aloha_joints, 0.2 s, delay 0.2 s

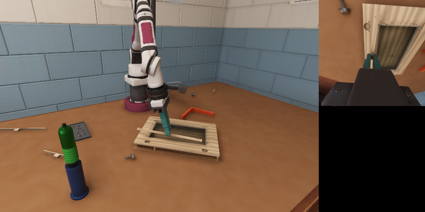R joints 19 38 99 9 50 89, 423 -83 87, 11 22 -97, -68 72 9, 7. Camera 873 -397 426, -78 48 -40, 52 86 2
[0.335, 0.664, 1.733, 0.150, 0.871, 1.556, 0.08]

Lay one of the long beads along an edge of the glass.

[0.260, 0.716, 1.760, 0.235, 0.770, 1.555, 0.00]
